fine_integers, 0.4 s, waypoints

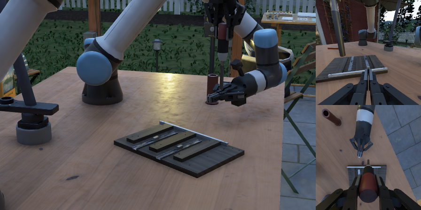R 522 185 1074, 0 -1 -100, 87 -50 1, 31. L 497 234 858, -64 -76 -12, -76 65 0, 2. Camera 687 -1263 1324, -23 92 -31, 97 24 0
52153,18546,107437,27076,15722,-26,3128,49702,23421,85816,7280,-15766,6469,176

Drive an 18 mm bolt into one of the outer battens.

49335,20930,106858,27067,15721,-23,996,49702,23417,85822,7281,-15769,6463,0
